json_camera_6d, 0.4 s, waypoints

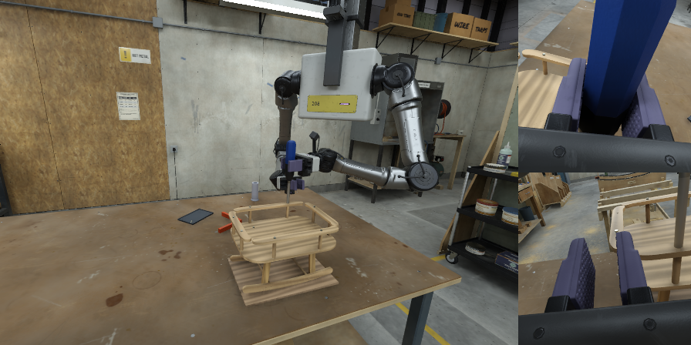R 155 49 965, 35 8 -93, -94 6 -34, 22. L 99 -27 840, -87 11 -48, -49 -24 84, 32. Base. Camera 519, 3 -97 -25
{"right": {"position": [0.155, 0.049, 0.965], "rotation": [-0.028, -0.995, -0.094, -0.938, 0.058, -0.343], "gripper": 0.022}, "left": {"position": [0.099, -0.027, 0.840], "rotation": [0.018, -0.965, -0.261, -0.493, -0.236, 0.837], "gripper": 0.032}, "base": [0.000, 0.000, 0.000]}

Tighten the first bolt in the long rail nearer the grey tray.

{"right": {"position": [0.155, 0.049, 0.965], "rotation": [-0.028, -0.995, -0.094, -0.938, 0.058, -0.343], "gripper": 0.022}, "left": {"position": [0.099, -0.024, 0.841], "rotation": [0.015, -0.965, -0.261, -0.492, -0.234, 0.838], "gripper": 0.020}, "base": [0.000, 0.000, 0.000]}
